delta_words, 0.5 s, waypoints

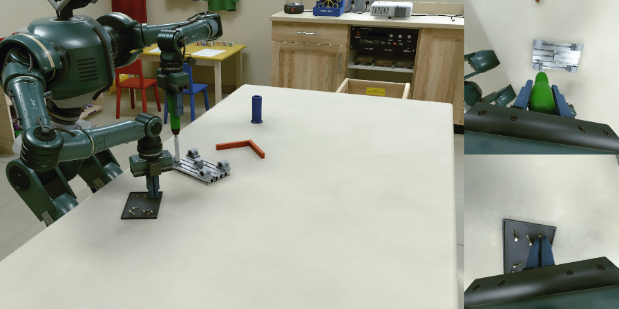R -231 667 1273, 0 100 0, 92 0 40, 3. L -180 476 1456, 0 100 0, 62 0 -78, 36. Base. Camera 682, 0 39 92, 100 1 0

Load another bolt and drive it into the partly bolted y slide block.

R right 0 close 3 L down 2 tipaway 0 close 10 B500500500
